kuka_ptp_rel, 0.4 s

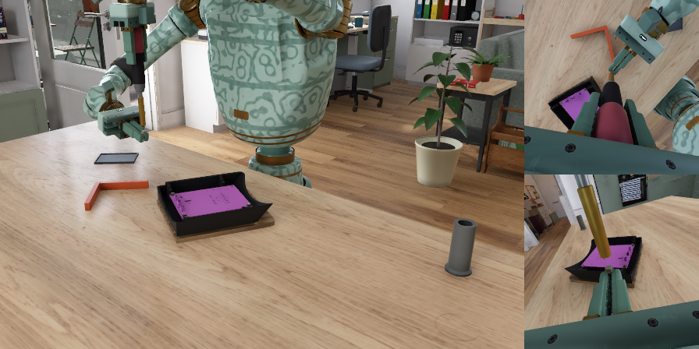R joints 50 36 -61 92 -68 46 -89, 496 -10 898, 8 97 -23, 100 -9 -1, 4. L joints 117 9 -90 80 -113 117 -38, 498 1 1091, 1 -1 -100, -94 -34 0, 34. Torso joints 291. Base. Camera 1223 1035 1284, -69 -62 -37, -66 75 0

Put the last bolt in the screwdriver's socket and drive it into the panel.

R: GRIP(0.1)
L: PTP_REL {A1 -1.47, A2 -0.42, A3 -0.17, A4 0.62, A5 -0.56, A6 -1.35, A7 1.57}
L: GRIP(24.0)
